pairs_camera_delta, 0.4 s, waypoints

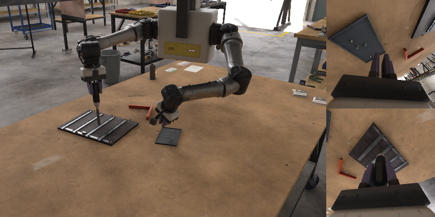R -292 -76 1285, 5 95 32, -87 19 -45, 27. L 5 59 1334, -18 63 76, -64 -66 39, 10. Base. Camera 705, 2 -90 -43

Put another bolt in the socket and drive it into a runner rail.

R: position x=-41 y=+23 z=-10 rotation rx=+4.7 ry=-0.8 rz=+2.7 grip=-27 | L: position x=+13 y=+6 z=-3 rotation rx=-13.4 ry=+25.2 rz=+20.9 grip=+1 | base forward=+0 left=+0 turn_left=+0.0
